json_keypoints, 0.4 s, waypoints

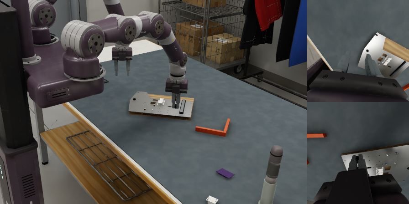R 564 -55 76, 1 0 -100, -70 71 -1, 8. L 465 243 153, 0 0 -100, 86 -51 0, 46. Base. Camera -415 -1196 845, 53 72 -45, 81 -59 2
{"right": {"points": [563.1, -54.8, 195.8, 574.2, -64.6, 75.9, 554.5, -44.7, 75.7]}, "left": {"points": [465.8, 242.7, 273.2, 493.9, 226.2, 153.1, 437.1, 259.7, 153.3]}, "base": [0.0, 0.0, 0.000]}

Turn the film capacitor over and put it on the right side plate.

{"right": {"points": [563.9, -49.6, 195.8, 574.4, -59.6, 75.9, 555.8, -40.9, 75.7]}, "left": {"points": [465.3, 249.1, 271.2, 492.9, 231.6, 151.2, 436.3, 265.5, 151.3]}, "base": [0.9, 51.8, 0.000]}
